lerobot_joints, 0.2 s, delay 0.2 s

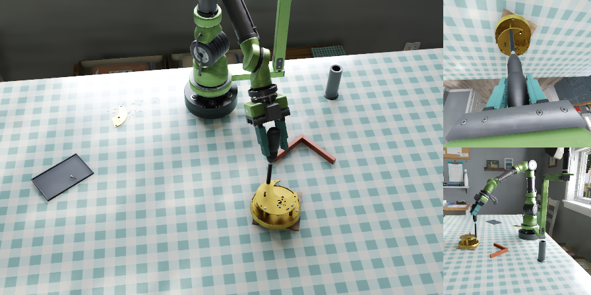R joints -48 -3 -31 122 -12 30 -4, 405 119 981, 55 16 -82, -29 96 -1, 39. Camera 1229 -98 1974, -64 7 -76, 11 99 0
{"j1.pos": -48.2, "j2.pos": -3.2, "j3.pos": -30.7, "j4.pos": 122.0, "j5.pos": -12.3, "j6.pos": 30.0, "j7.pos": -3.9, "grip.pos": 42}

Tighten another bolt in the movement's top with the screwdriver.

{"j1.pos": -48.1, "j2.pos": -3.2, "j3.pos": -30.7, "j4.pos": 122.0, "j5.pos": -12.2, "j6.pos": 30.0, "j7.pos": -3.9, "grip.pos": 31}
